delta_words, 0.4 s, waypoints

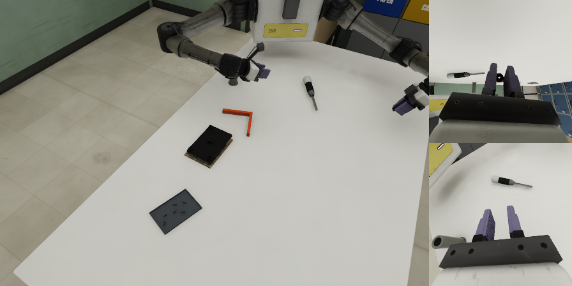R 197 678 999, 81 43 41, 45 0 -89, 27. L 728 758 860, -51 86 0, -21 -13 -97, 17. Base. Camera 865, 0 74 67, 100 0 0

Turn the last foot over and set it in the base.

R right 1 away 1 tipaway 0 L right 1 tipaway 0 close 16 B490484618
